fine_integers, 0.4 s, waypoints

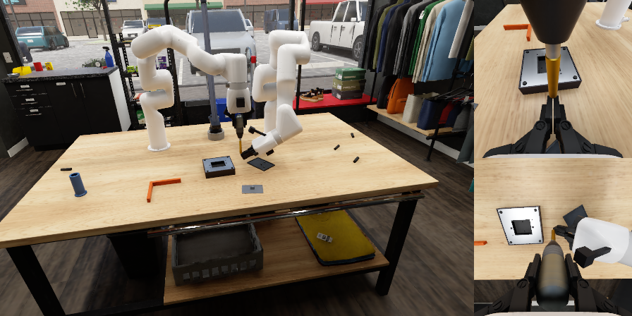R 392 79 226, 1 0 -100, 1 100 0, 36. L 395 106 65, -8 -87 -48, -100 9 0, 2. Camera 1522 -112 629, -88 14 -45, 17 98 -4
39215,7862,22583,184,31309,-12,3587,39548,10579,6547,14810,-16298,8766,180

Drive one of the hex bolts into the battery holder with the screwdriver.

39254,7979,22547,-2108,31241,-67,20,39548,10582,6575,14805,-16285,8768,0
